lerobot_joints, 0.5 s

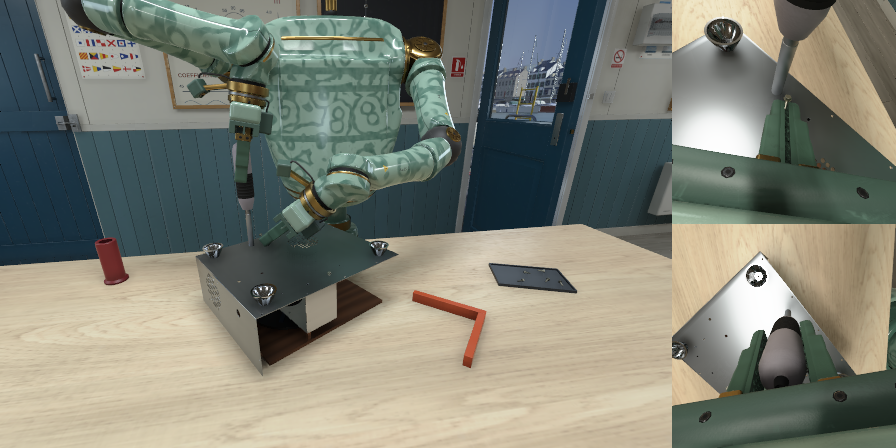R joints 113 44 -114 124 -121 101 -49, 389 -213 251, 2 -19 -98, -100 -9 0, 31. L joints 54 -1 -69 67 111 -73 133, 393 -177 121, -32 -72 -62, -91 41 -1, 2. Torso joints 355. Base. Camera 980 -120 364, -93 13 -35, 14 99 -1
{"right_j1.pos": 113.1, "right_j2.pos": 43.8, "right_j3.pos": -113.5, "right_j4.pos": 124.0, "right_j5.pos": -120.9, "right_j6.pos": 101.1, "right_j7.pos": -48.6, "right_grip.pos": 28, "left_j1.pos": 54.4, "left_j2.pos": -0.6, "left_j3.pos": -69.5, "left_j4.pos": 66.8, "left_j5.pos": 110.9, "left_j6.pos": -72.7, "left_j7.pos": 133.2, "left_grip.pos": 1, "t1.pos": 354.6, "forward.pos": 0.0, "left.pos": 0.0, "turn_left.pos": 0.0}

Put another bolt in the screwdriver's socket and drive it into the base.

{"right_j1.pos": 111.7, "right_j2.pos": 44.3, "right_j3.pos": -112.7, "right_j4.pos": 124.1, "right_j5.pos": -122.2, "right_j6.pos": 101.6, "right_j7.pos": -48.9, "right_grip.pos": 19, "left_j1.pos": 54.1, "left_j2.pos": -1.0, "left_j3.pos": -70.0, "left_j4.pos": 65.6, "left_j5.pos": 109.9, "left_j6.pos": -72.6, "left_j7.pos": 132.9, "left_grip.pos": 0, "t1.pos": 354.7, "forward.pos": 0.0, "left.pos": 0.0, "turn_left.pos": 0.0}
